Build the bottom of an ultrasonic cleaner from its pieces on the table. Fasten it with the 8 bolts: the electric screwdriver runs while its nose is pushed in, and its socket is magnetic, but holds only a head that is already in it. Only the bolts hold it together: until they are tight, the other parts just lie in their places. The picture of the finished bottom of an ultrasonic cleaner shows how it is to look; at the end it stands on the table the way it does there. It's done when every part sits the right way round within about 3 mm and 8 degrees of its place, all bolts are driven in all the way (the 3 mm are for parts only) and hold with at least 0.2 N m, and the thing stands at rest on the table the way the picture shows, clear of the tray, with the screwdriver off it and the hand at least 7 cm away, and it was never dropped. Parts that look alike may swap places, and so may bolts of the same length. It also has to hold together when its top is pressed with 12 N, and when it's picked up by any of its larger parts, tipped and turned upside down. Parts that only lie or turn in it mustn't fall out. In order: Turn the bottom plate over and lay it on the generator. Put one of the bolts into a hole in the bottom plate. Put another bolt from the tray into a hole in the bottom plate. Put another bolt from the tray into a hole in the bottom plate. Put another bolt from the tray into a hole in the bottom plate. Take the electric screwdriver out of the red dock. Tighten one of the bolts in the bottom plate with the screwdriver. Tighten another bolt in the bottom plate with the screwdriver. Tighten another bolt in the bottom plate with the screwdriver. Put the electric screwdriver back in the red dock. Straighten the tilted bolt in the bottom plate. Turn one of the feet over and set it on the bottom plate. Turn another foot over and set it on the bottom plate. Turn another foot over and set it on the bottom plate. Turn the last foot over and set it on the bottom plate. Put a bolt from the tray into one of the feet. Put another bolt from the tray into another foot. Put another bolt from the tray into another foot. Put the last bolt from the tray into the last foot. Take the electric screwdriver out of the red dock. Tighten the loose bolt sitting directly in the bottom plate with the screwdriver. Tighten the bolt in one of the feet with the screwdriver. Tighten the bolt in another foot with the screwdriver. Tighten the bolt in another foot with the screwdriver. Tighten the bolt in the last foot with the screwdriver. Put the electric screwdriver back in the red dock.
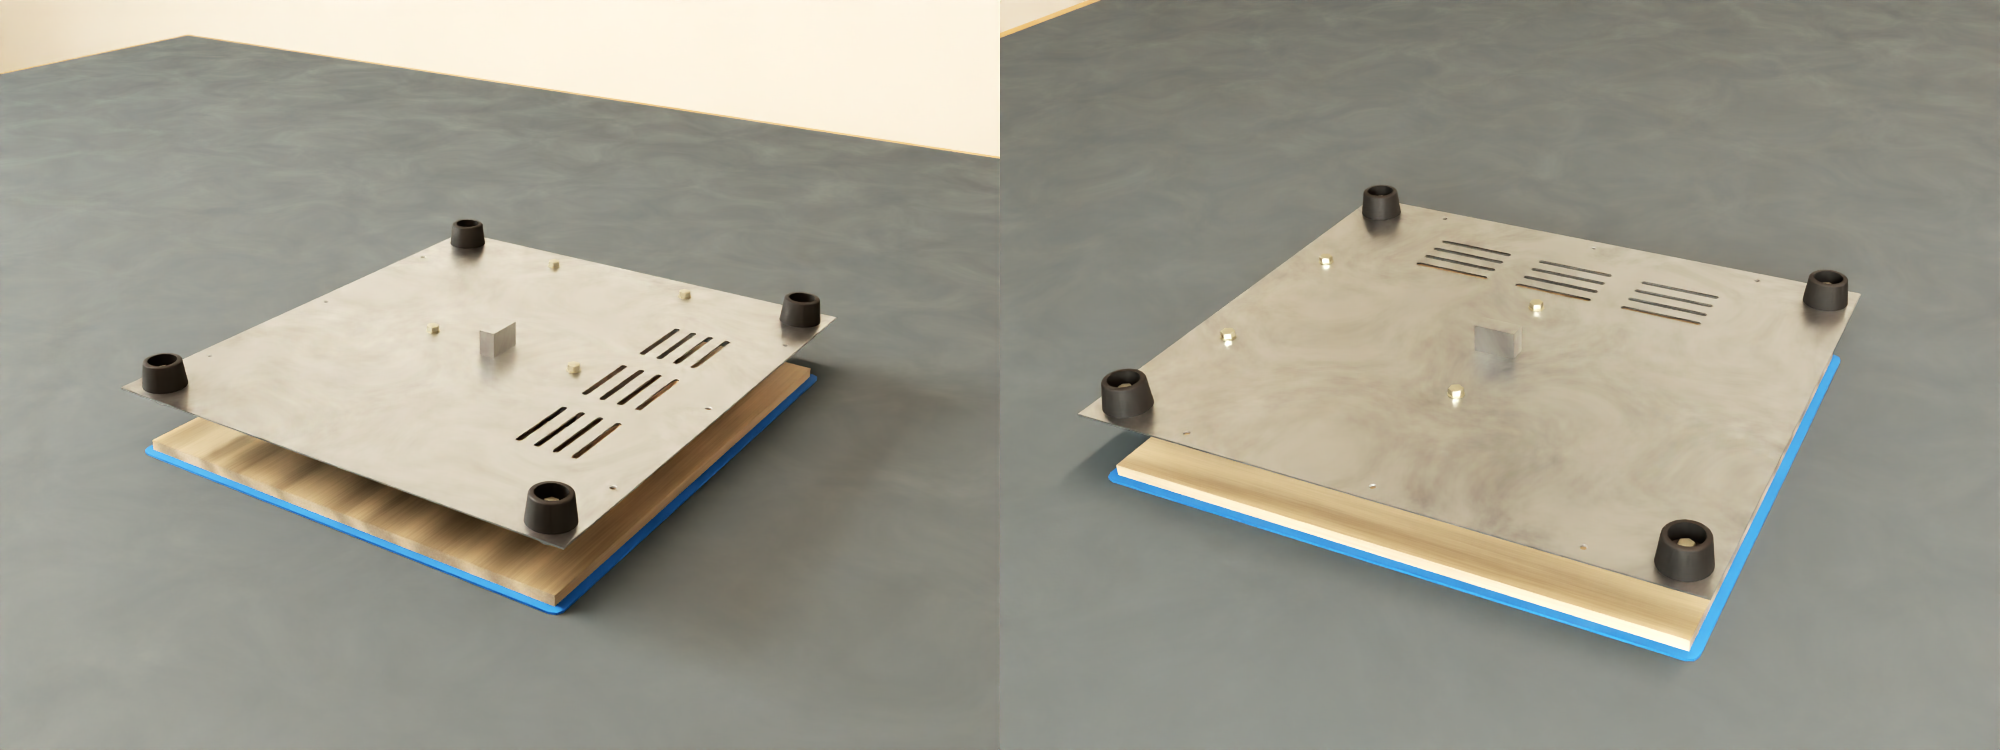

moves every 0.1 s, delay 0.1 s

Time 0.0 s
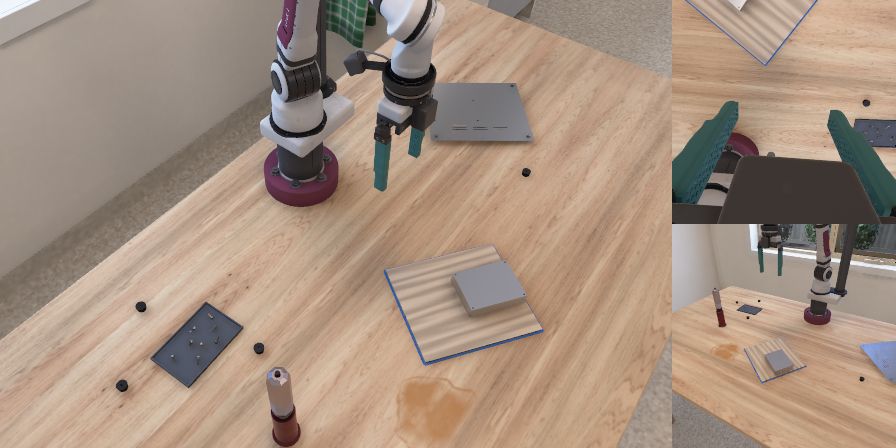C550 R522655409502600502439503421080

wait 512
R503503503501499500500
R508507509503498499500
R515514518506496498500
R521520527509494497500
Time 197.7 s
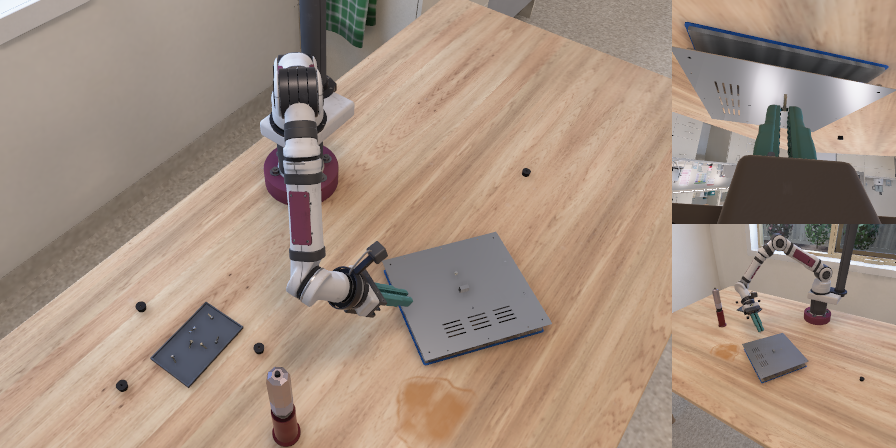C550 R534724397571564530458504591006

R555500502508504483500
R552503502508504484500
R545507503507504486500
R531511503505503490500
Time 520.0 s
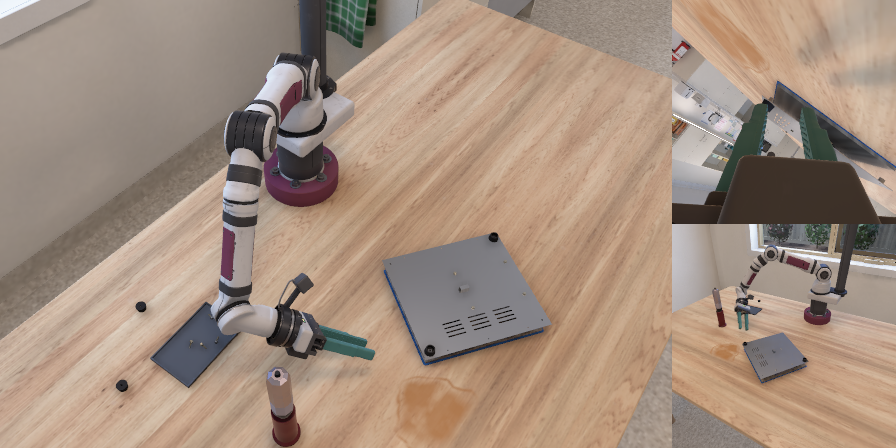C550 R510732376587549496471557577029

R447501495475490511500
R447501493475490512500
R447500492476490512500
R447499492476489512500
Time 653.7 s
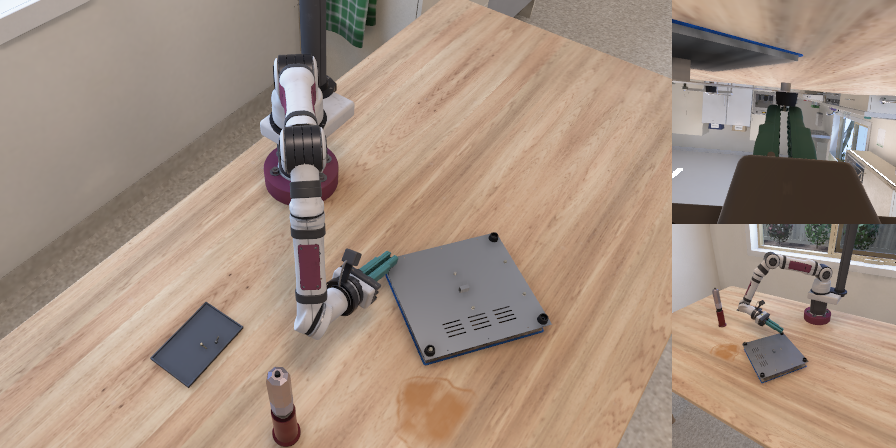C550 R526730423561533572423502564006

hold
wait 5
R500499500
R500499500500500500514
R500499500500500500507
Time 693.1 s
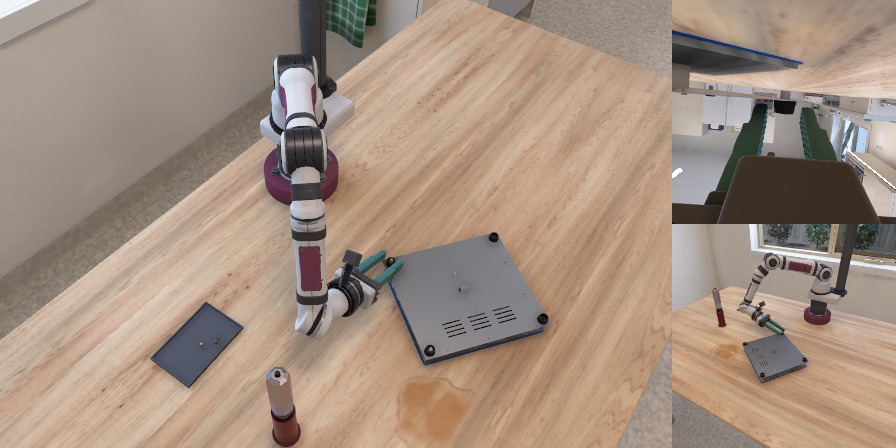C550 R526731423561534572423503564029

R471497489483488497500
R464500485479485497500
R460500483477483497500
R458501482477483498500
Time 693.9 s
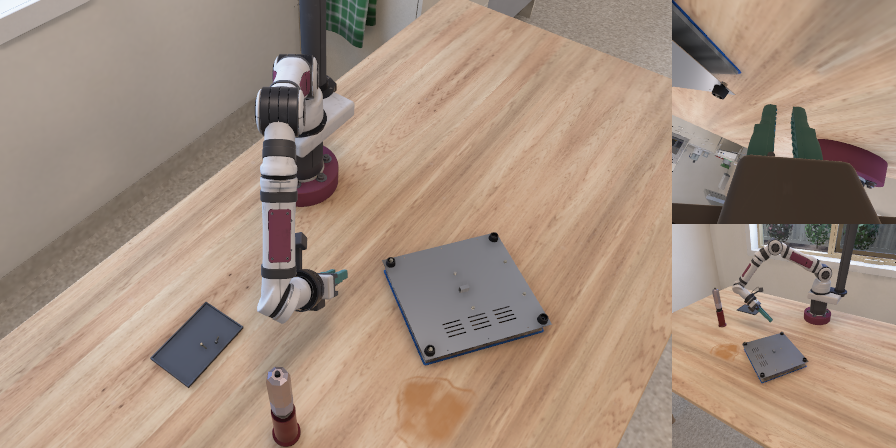C550 R495729410536571561407535515013

R454502478478481498500
R455503479478481498500
R456503479478481498500
R455503478478481498500
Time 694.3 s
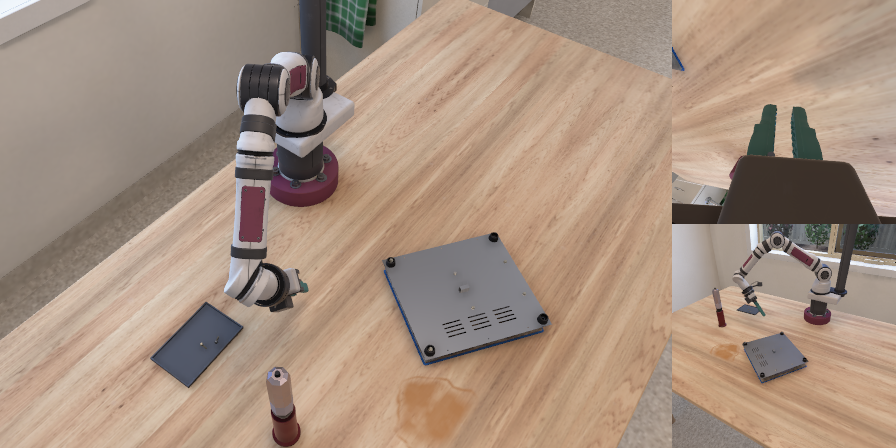C550 R479730402526584547409538484013

R454503476478481498500
R455503476478481499500
R456504477478481499500
R457504477478481500500
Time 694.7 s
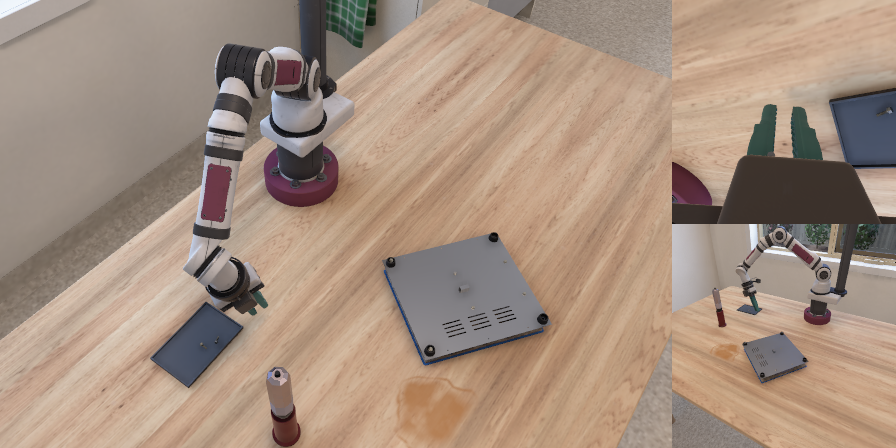C550 R458731392519596522420529447013

R457504477479481501500
R458506480481483502500
R461509483483486503500
R474513490489491503500
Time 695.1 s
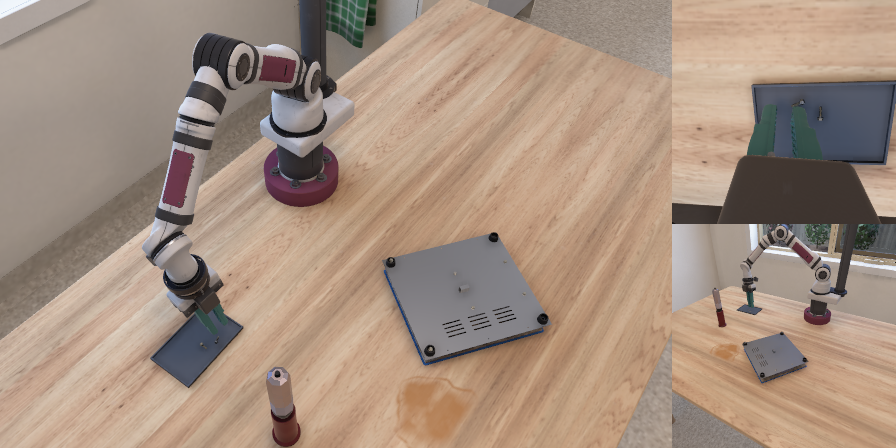C550 R443733384517599502435513425013

R487514495494496502500
R496510498
hold
hold
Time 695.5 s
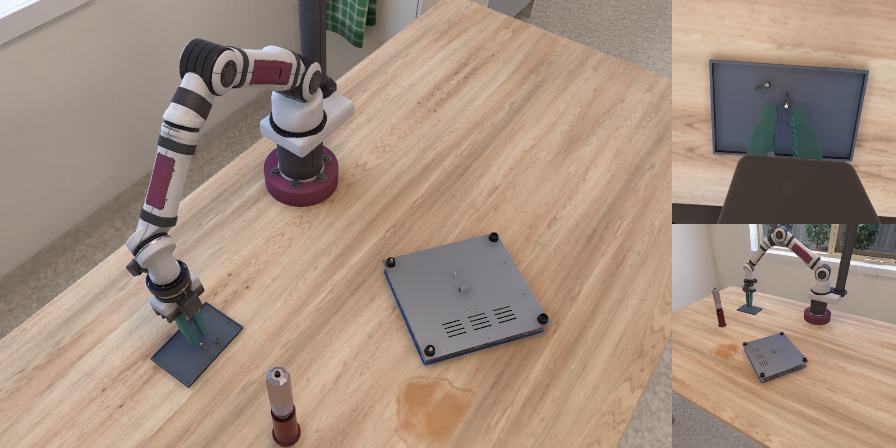C550 R436737382515599493441503419013

hold
hold
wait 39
R500502500
R499507500
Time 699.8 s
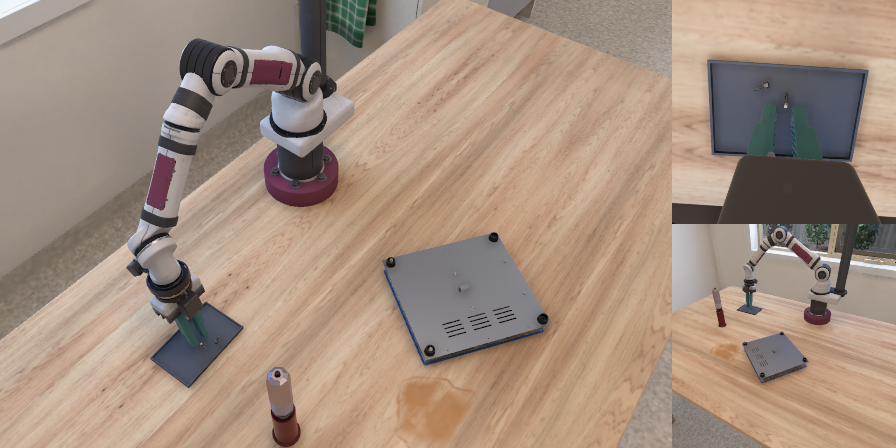C550 R436737381514599493441503419013

R499510500
R499510500
R500507500
hold
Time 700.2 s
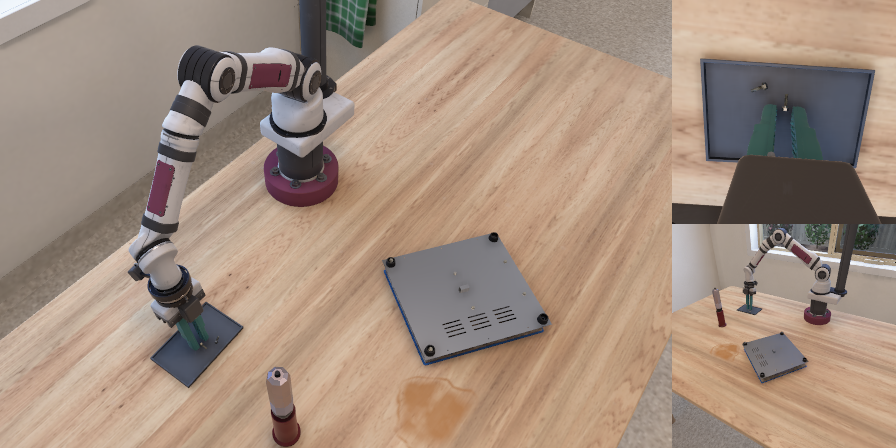C550 R436741381514599493441503419013

hold
R500500500500500500487
hold
hold
hold
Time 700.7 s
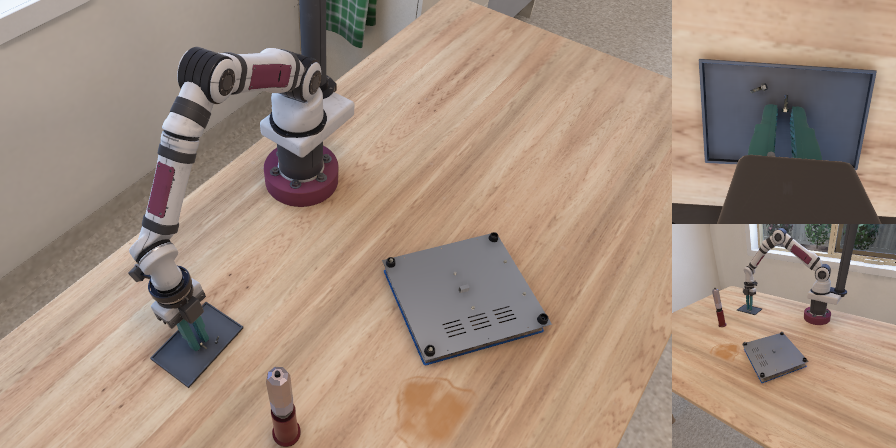C550 R436741381514599493441503419006

hold
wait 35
R503495500501501500500
R508488501502501499500
R521485505505503499500
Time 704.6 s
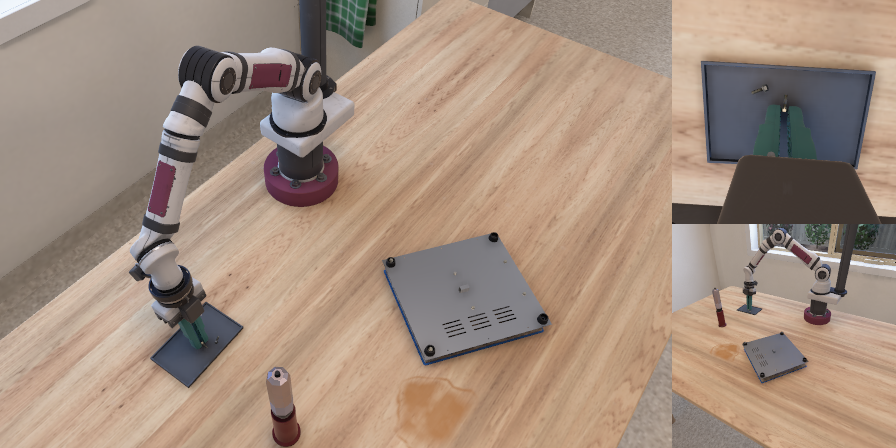C550 R436740381514599494441503420006

R535487508510506499500
R544490512513508499500
R549491516515509499500
R551492518515509501500
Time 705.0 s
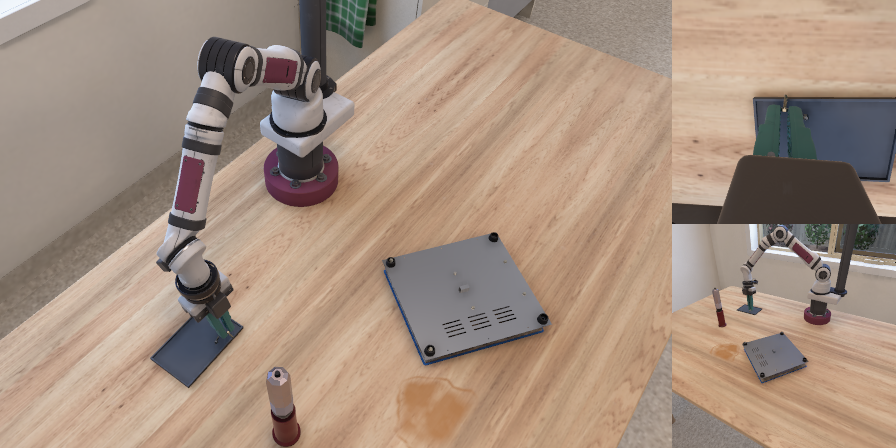C550 R451735385515599506434514426006

R551492518516510502500
R551492519516510502500
R551492520516510502500
R551493520516510503500
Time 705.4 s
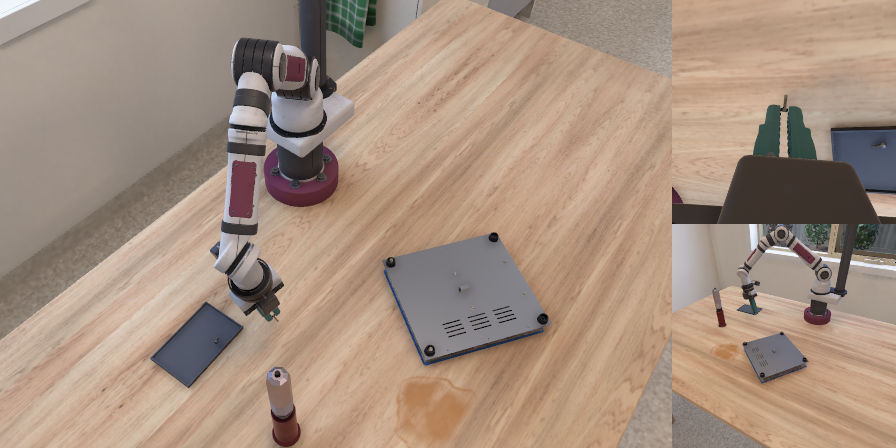C550 R474732393513595527423527442006

R552493520516511503500
R552493521515511503500
R552492521515510503500
R551492521515510503500
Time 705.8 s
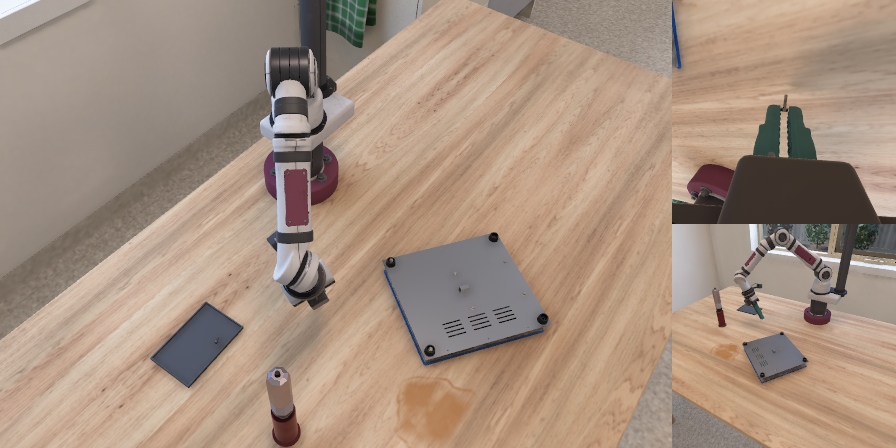C550 R495728401513589544414532461006

R551493521515511503500
R550493521514511503500
R550493521514510503500
R550494521514510503500
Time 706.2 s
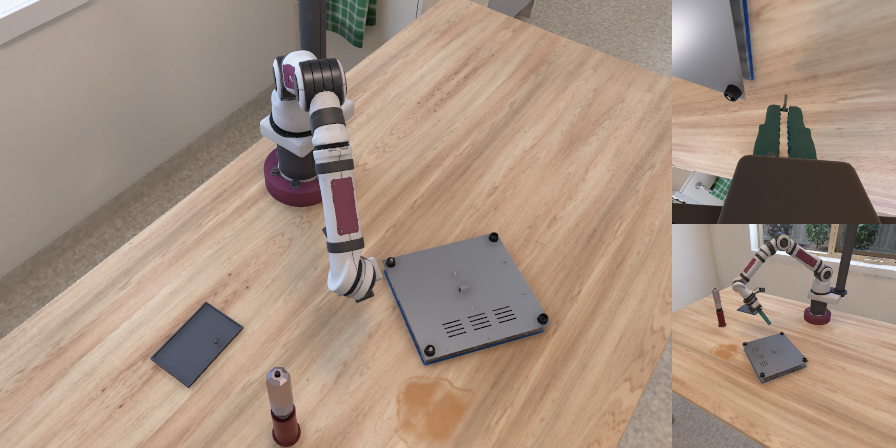C550 R516725410515579559408533479006

R551495522515511504500
R552496522515511504500
R552496522514510504500
R552497522514510504500
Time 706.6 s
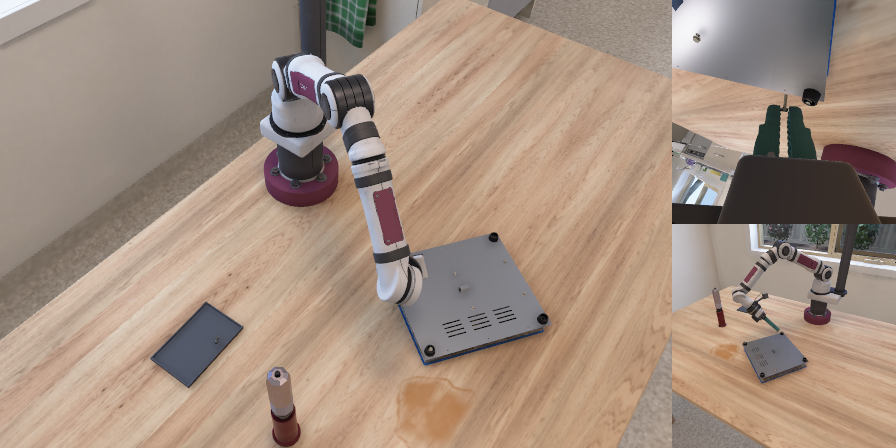C550 R536724418519567571404528498006

R551498522515511504500
R551499521515511504500
R550498521515511504500
R550497522515510505500
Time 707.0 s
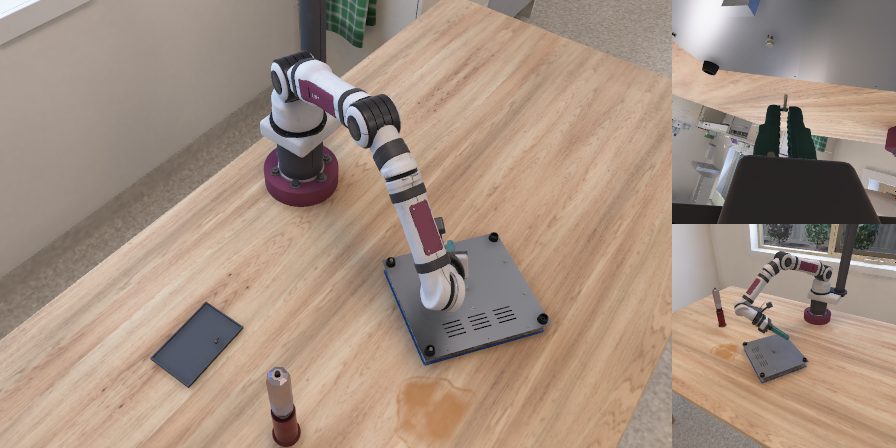C550 R554723426524555580403521514006

R550497523516510505500
R547500523516509505500
R542503523515509505500
R530508517511507504500
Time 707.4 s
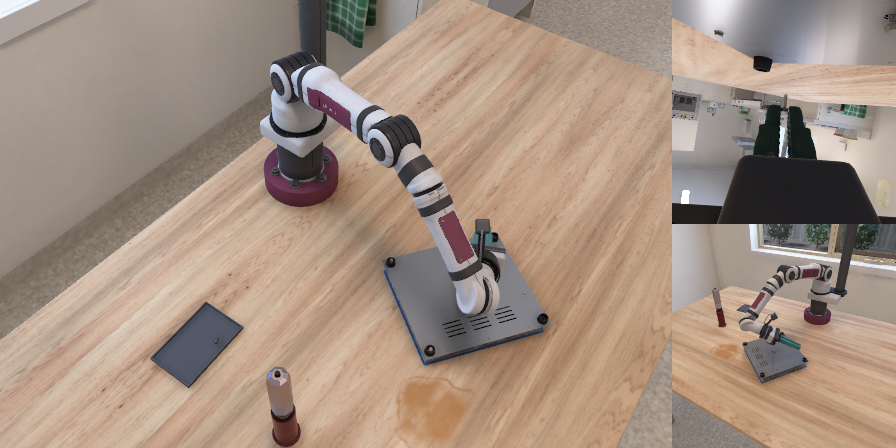C550 R576723436530537588405506530006

R516513509506504502500
R506511503
hold
R500502500
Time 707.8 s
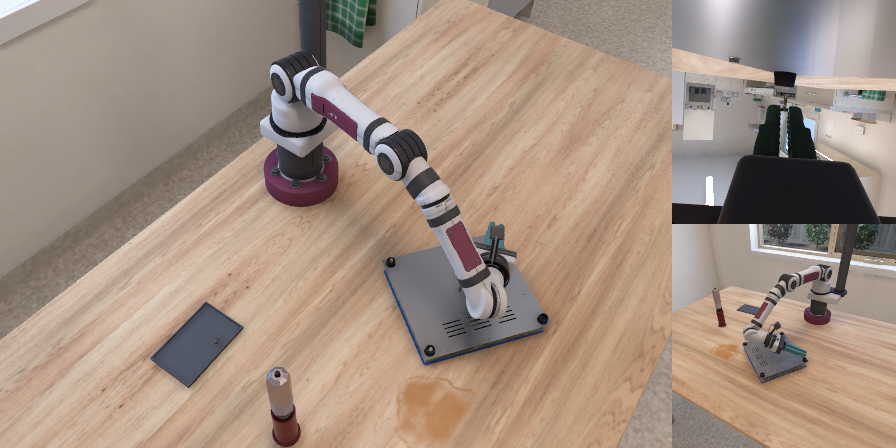C550 R580726439533533589406503534006

hold
hold
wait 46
R501501499
R502502499
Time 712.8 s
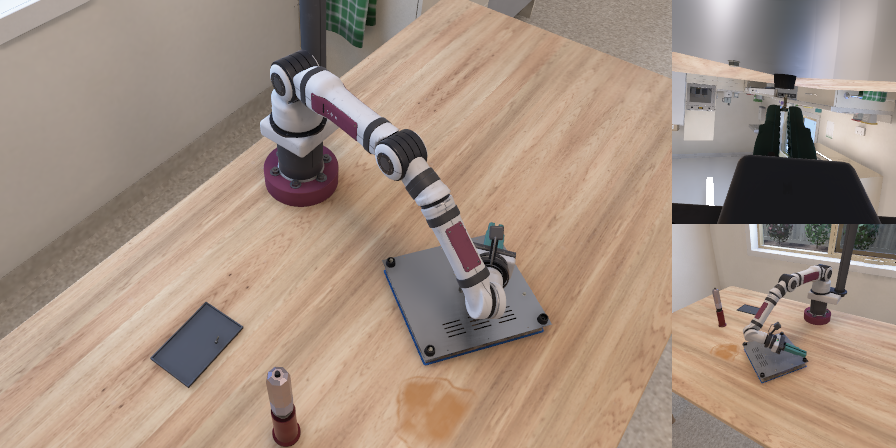C550 R580727439533533589406503534006

R502503499
R501503500
R500503500
R500503500
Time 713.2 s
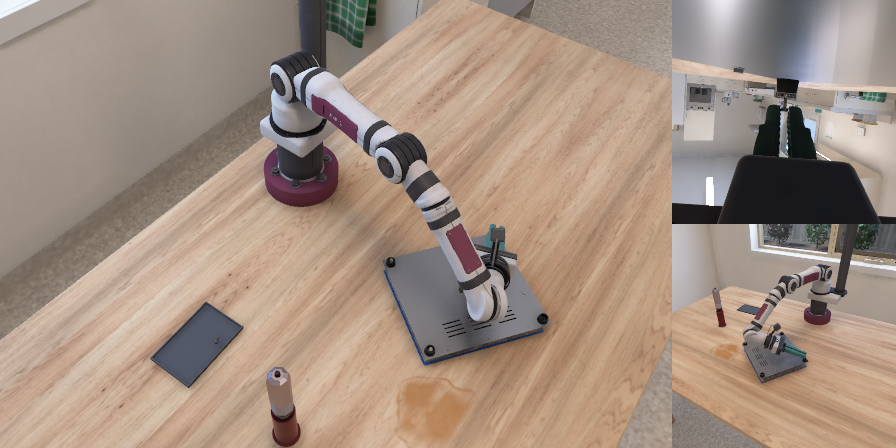C550 R580728438533533589406503534006

R500503500
R500503500
R500502500
R500501500
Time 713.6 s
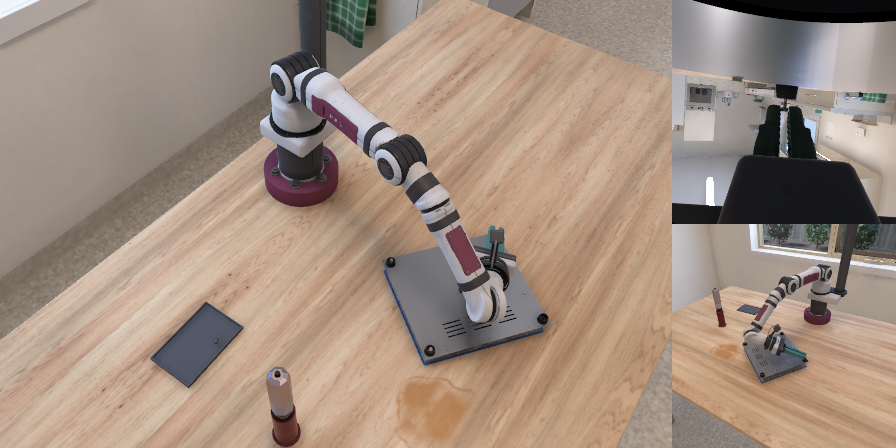C550 R580729439533533589406503534006

R500501500
R500502500
hold
R500501500
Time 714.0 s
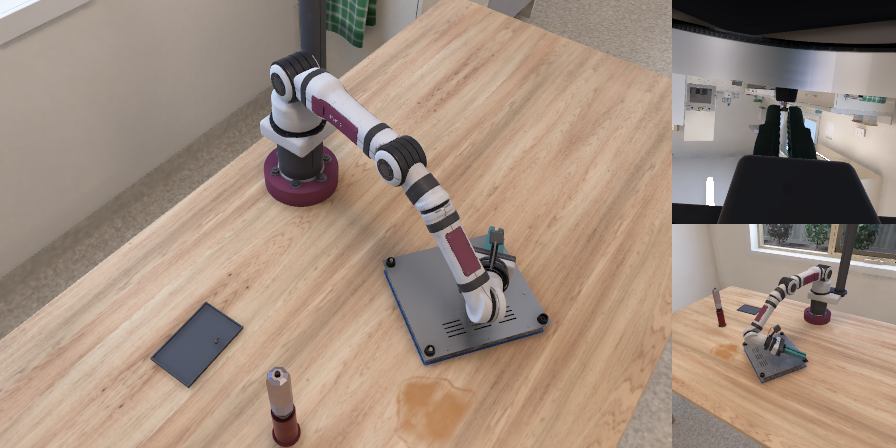C550 R580730439533533589406503534006

R500501500
R500502500
hold
R500501500
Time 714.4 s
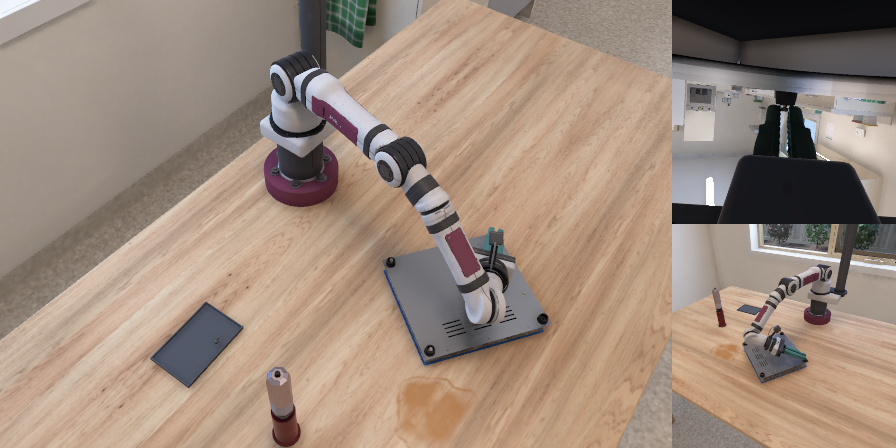C550 R580730439533533589406503534006

R500501500
R500502500
hold
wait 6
R500501501
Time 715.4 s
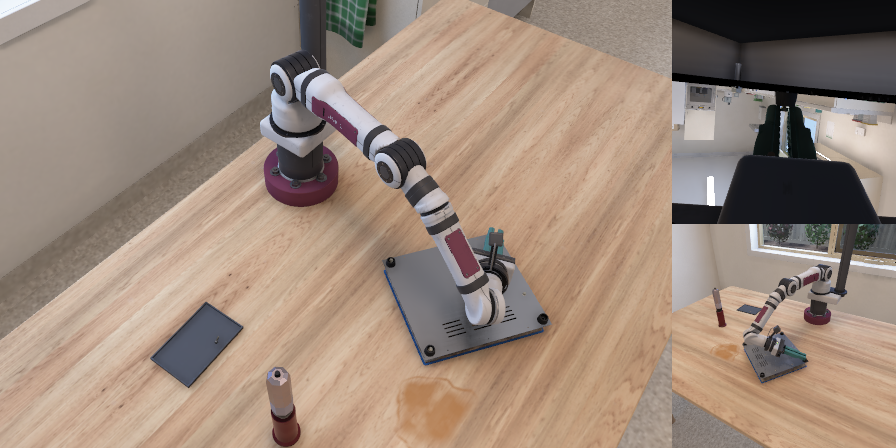C550 R580730439533532589406503534006

hold
hold
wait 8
R500499501500500500514
R500499501500500500507
